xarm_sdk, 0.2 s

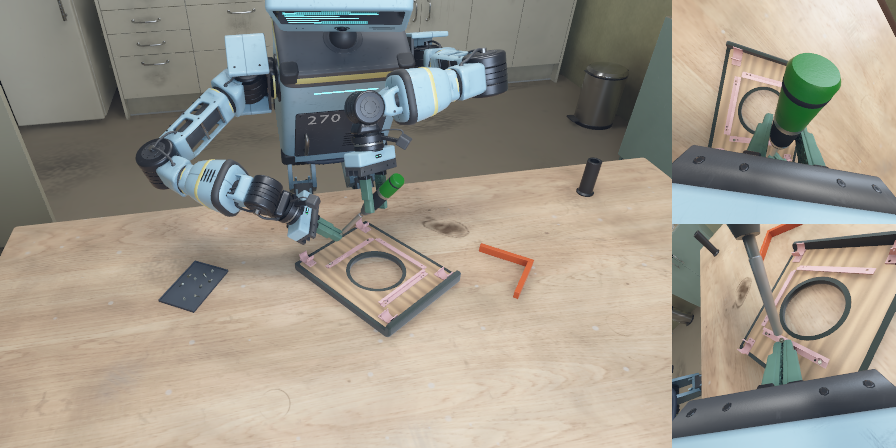R 497 -90 92, -1 76 -65, 92 -25 -30, 2. L 561 -13 210, 41 5 -91, 52 -83 19, 31. Base. Camera 1480 -264 876, -79 14 -60, 18 98 -1
right.set_servo_cartesian([497.2, -90.4, 91.6, -155.0, -44.6, 56.9])
right.set_gripper_position(13)
left.set_servo_cartesian([561.2, -13.1, 209.9, 168.1, -21.5, 36.6])
left.set_gripper_position(239)
base.move(0.0, 0.0, 0.0)

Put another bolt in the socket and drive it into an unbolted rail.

right.set_servo_cartesian([497.2, -90.4, 92.0, -155.0, -44.6, 56.9])
right.set_gripper_position(1)
left.set_servo_cartesian([559.4, -14.7, 203.9, 168.0, -21.5, 36.6])
left.set_gripper_position(0)
base.move(0.0, 0.2, 0.0)
